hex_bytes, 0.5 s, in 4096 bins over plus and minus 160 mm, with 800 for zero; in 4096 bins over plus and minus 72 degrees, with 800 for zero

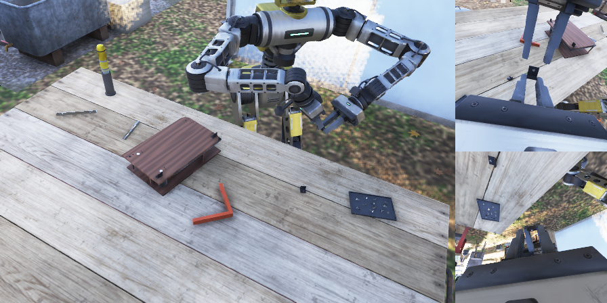R 335 696 867, 53 84 15, -39 9 91, 29. L 375 729 882, -75 54 -38, -40 9 91, 20. Base. Camera 921, 4 70 71, 100 -6 0

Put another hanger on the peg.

80D7FE8428057F37FDBC8800800800800800800E56800800800
